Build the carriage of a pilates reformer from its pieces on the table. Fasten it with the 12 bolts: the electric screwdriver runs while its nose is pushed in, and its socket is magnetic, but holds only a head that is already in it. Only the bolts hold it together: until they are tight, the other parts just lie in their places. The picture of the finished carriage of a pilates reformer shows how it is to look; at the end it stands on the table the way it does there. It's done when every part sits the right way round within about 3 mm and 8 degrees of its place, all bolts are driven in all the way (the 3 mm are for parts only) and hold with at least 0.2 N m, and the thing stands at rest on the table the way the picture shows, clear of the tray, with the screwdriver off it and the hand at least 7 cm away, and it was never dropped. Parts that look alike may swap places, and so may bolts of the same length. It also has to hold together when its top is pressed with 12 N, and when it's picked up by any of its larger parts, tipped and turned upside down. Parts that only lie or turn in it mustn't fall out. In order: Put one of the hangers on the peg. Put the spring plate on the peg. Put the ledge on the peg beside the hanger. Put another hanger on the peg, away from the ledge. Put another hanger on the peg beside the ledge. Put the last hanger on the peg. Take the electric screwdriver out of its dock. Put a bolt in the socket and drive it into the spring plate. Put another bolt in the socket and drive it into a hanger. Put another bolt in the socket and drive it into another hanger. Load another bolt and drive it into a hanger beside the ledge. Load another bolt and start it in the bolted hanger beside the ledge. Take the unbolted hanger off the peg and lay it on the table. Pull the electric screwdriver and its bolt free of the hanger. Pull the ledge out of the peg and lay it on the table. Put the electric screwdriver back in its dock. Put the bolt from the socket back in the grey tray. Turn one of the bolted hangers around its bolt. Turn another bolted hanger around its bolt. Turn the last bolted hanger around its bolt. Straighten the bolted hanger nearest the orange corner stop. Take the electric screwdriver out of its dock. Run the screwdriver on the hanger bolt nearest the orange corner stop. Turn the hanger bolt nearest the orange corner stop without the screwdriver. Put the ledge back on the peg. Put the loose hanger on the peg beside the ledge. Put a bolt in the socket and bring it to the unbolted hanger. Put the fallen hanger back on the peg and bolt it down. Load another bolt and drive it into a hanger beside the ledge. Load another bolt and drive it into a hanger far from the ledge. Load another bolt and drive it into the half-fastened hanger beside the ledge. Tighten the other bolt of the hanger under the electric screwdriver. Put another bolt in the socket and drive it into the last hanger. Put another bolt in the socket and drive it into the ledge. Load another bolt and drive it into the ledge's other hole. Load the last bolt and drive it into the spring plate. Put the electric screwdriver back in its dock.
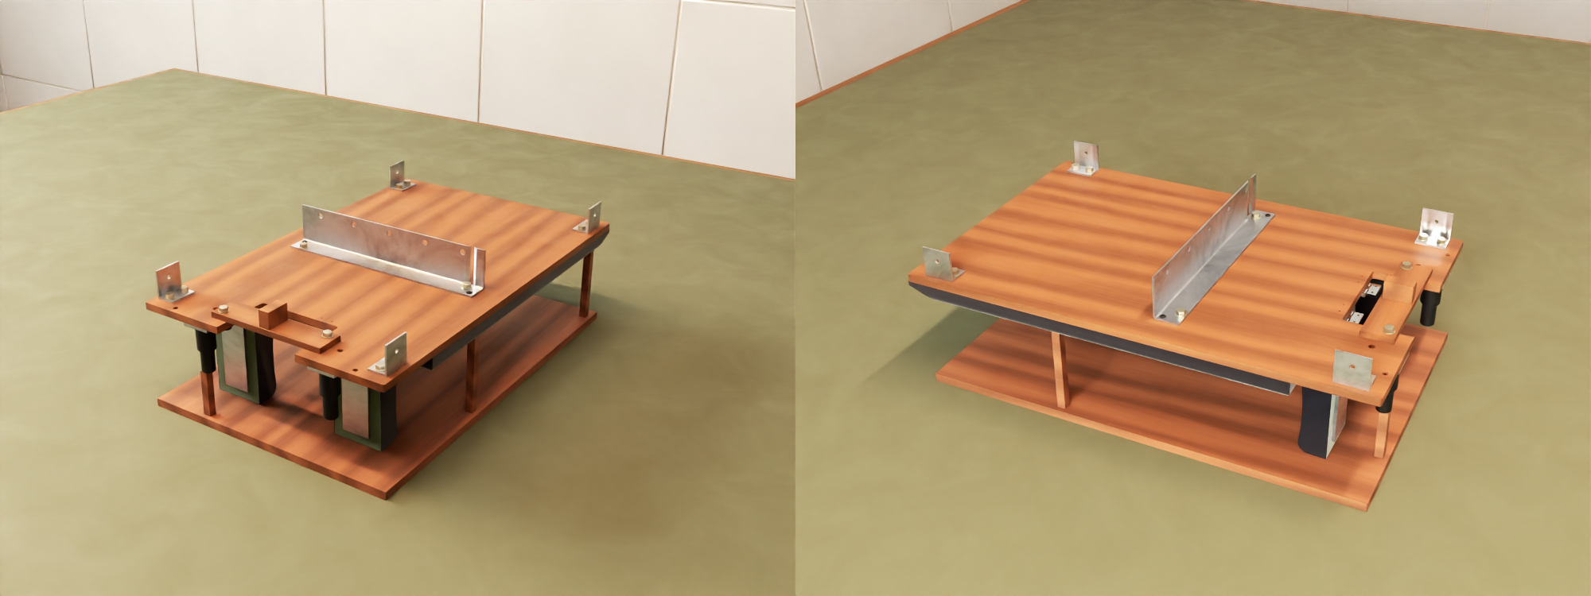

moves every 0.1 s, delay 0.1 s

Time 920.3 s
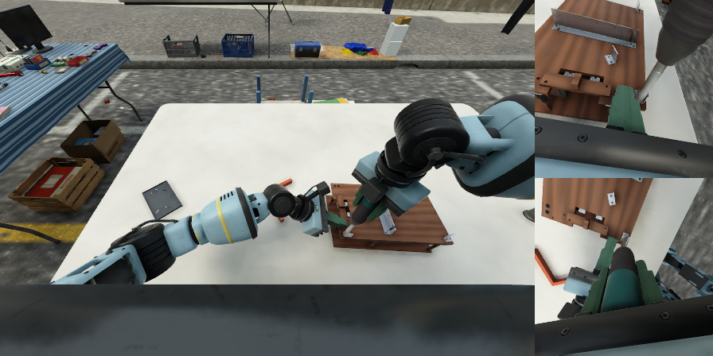C551 R556596308500600500550500413033e628546280 L557628314588547492491500400000e438602287

hold
hold
hold
hold
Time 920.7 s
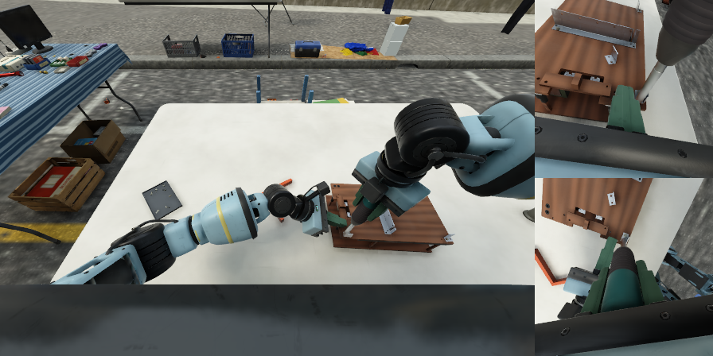C551 R556596307500600500550500413033e628546280 L557628314588547492491500400000e438602287

hold
hold
hold
hold
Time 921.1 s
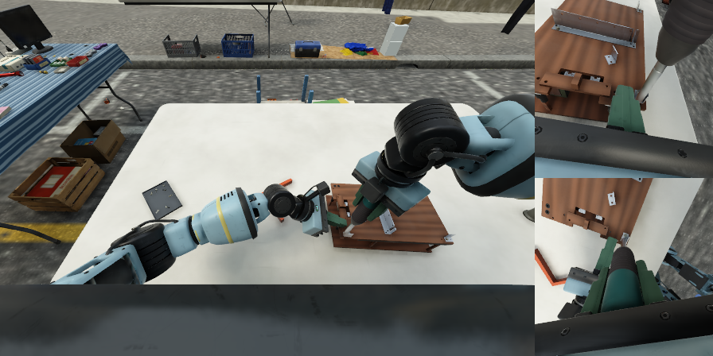C551 R556596308500600500550500413033e628546280 L557628314588547492491500400000e438602287

hold
hold
hold
hold
